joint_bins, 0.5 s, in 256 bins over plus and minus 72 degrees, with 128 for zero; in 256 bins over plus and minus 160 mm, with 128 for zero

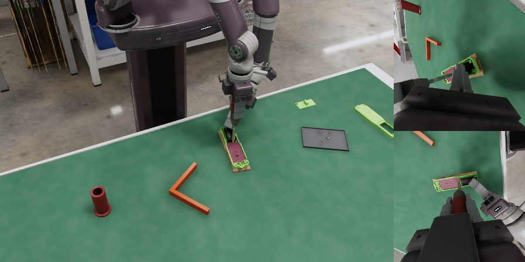R joints -31 38 26 83 1 32 133, 431 35 920, -1 1 -100, -97 23 1, 32. L joints 1 28 87 67 121 49 -91, 378 50 812, 38 -64 -67, -35 57 -74, 0. Torso joints 767. Base. Camera 1166 -463 1682, -64 32 -69, 44 90 1

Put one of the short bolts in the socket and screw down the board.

128 128 128 128 128 128 128 60 128 133 127 124 128 128 128 0 128 128 128 128
